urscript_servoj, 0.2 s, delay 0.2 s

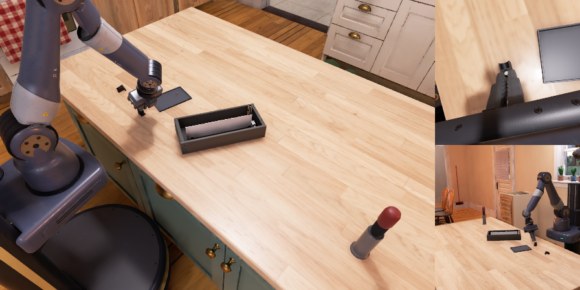R joints 18 37 108 43 46 -126, 434 -7 47, 12 46 -88, 97 -25 0, 5. Torso joints 430. Base. Camera -132 -682 748, 58 35 -74, 53 -85 0
servoj([0.3138, 0.6389, 1.8856, 0.7429, 0.7972, -2.2030])
rq_move(243)
set_torso([0.430])
set_base([0.000, 0.000, 0.0000])

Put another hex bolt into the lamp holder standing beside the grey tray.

servoj([0.3166, 0.6669, 1.8850, 0.7598, 0.7776, -2.2298])
rq_move(241)
set_base([0.000, 0.000, -0.0001])
